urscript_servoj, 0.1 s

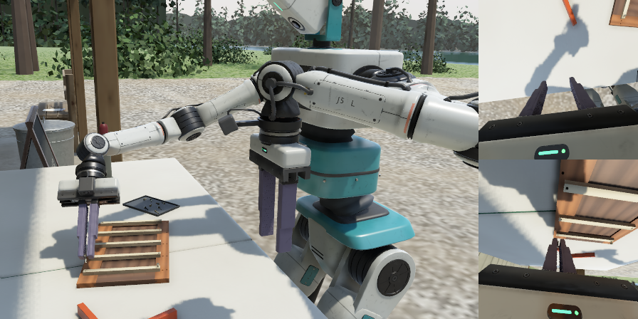R joints 63 10 -59 46 91 -61 -58, 634 32 814, 14 69 -71, -97 23 3, 6. L joints 78 78 -67 127 95 -100 49, 341 330 938, 0 0 -100, 0 -100 0, 56. Torso joints 329. Base. Camera 656 948 1257, -36 -90 -26, -93 37 2
servoj([1.0911, 0.1744, -1.0281, 0.8030, 1.5843, -1.0658, -1.0103]) # right
rq_move(243) # right
servoj([1.3536, 1.3588, -1.1712, 2.2177, 1.6503, -1.7478, 0.8572]) # left
rq_move(144) # left
set_torso([0.329])
set_base([0.000, 0.000, 0.0000])

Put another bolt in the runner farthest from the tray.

servoj([1.0863, 0.1602, -1.0265, 0.7812, 1.5784, -1.0471, -1.0379]) # right
rq_move(255) # right
